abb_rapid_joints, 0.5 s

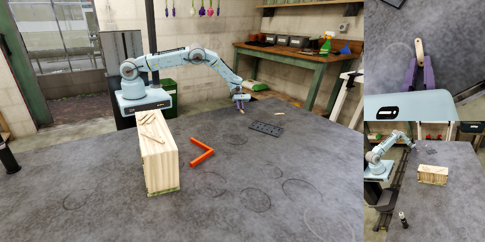R joints -63 73 17 62 -100 89 -74, 417 564 14, 73 -29 -62, -37 -93 0, 14. Torso joints 490. Base. Camera 1272 -188 521, -81 34 -48, 40 91 -2
MoveAbsJ [-62.8,73.0,17.1,62.3,-100.1,88.8,-74.0], vmax, fine, tool0;
g_MoveTo 13.9;
Set_torso [490.4];
Set_base [0.0,0.0,0.0];

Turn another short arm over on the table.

MoveAbsJ [-54.9,70.1,27.1,60.5,-91.3,88.1,-78.3], vmax, fine, tool0;
g_MoveTo 12.3;
Set_torso [488.7];
